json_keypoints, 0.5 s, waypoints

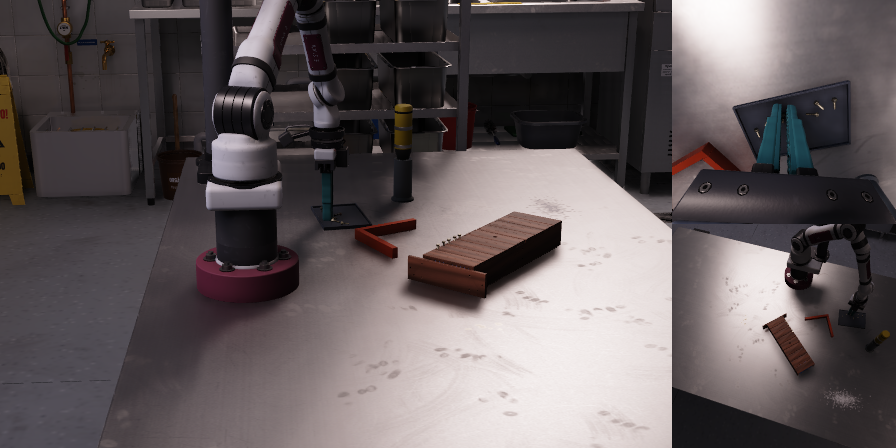R 152 345 15, 0 0 -100, 19 98 0, 6. Camera 49 -1636 621, 6 95 -30, 100 -6 -1
{"arm": {"points": [151.7, 344.6, 135.0, 149.3, 331.8, 15.0, 154.2, 357.4, 15.0]}}

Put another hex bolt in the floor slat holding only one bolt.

{"arm": {"points": [171.7, 332.8, 181.9, 172.7, 309.4, 63.8, 173.5, 329.3, 61.6]}}
